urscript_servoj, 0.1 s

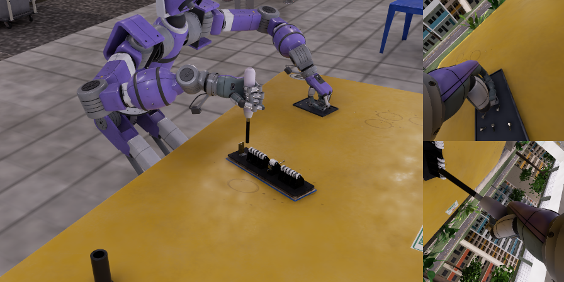R joints 91 75 -45 110 -140 27 134, 655 -356 296, 90 -42 -6, 42 91 -6, 0, tips 35 65 102, 20 41 65, 6 40 64, -10 38 58. L joints 110 66 -90 105 55 -47 43, 571 273 -1, 1 0 -100, -99 17 -1, 0, tips 18 -40 106, 19 -53 107, 7 -45 63, -10 -43 56. Torso joints 293. Base. Camera 1275 -1522 905, -49 73 -48, 84 54 -3
servoj([1.5831, 1.3140, -0.7837, 1.9242, -2.4411, 0.4626, 2.3389]) # right
rq_move(255) # right
set_thumb([0.035, 0.065, 0.102]) # right
set_index([0.020, 0.041, 0.065]) # right
set_middle([0.006, 0.040, 0.064]) # right
set_ring([-0.010, 0.038, 0.058]) # right
servoj([1.9117, 1.1492, -1.5795, 1.8371, 0.9597, -0.8288, 0.7483]) # left
rq_move(255) # left
set_thumb([0.018, -0.040, 0.106]) # left
set_index([0.019, -0.053, 0.107]) # left
set_middle([0.007, -0.045, 0.063]) # left
set_ring([-0.010, -0.043, 0.056]) # left
set_torso([0.293])
set_base([0.000, 0.000, 0.0000])

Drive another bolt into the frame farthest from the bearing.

servoj([1.5862, 1.3131, -0.7841, 1.9264, -2.4350, 0.4694, 2.3379]) # right
set_thumb([0.034, 0.065, 0.101]) # right
set_index([0.021, 0.047, 0.058]) # right
set_middle([0.005, 0.047, 0.059]) # right
set_ring([-0.011, 0.041, 0.054]) # right
servoj([1.9123, 1.1500, -1.5796, 1.8402, 0.9608, -0.8324, 0.7482]) # left
set_thumb([0.018, -0.044, 0.104]) # left
set_index([0.019, -0.049, 0.105]) # left
set_ring([-0.010, -0.042, 0.056]) # left
set_base([0.000, 0.000, 0.0001])
